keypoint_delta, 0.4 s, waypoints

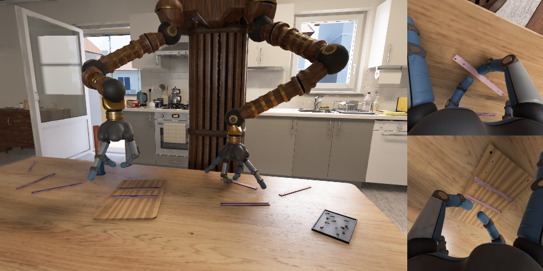R -316 290 821, 0 100 0, 98 0 -22, 20, tips 0 -20 163, 146 0 157, 0 20 162, -145 0 158. L 132 403 961, 0 100 1, 62 0 78, 20, tips 0 20 163, 144 0 160, 0 -20 162, -146 0 157. Base. Camera 408, 0 20 98, 100 -1 0

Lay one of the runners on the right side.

R500499500495500501504500499t500500500i501500500m500501500r499500500 L501502501496501496502500504t500497500i502500498m500503500r500500500 B500500500
